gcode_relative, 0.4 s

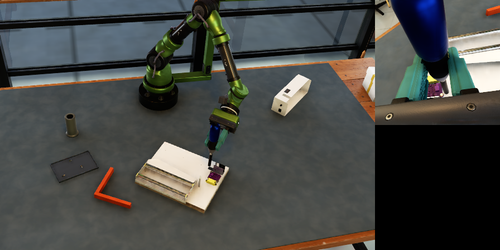R 458 101 157, 69 -58 -43, -64 -77 1, 30. Camera 1477 -307 1243, -70 21 -68, 23 97 7

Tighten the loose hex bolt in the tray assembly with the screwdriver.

G91 G1 X2.6 Y1.5 Z-2.4 A0.0 B0.0 C0.0 S19.5
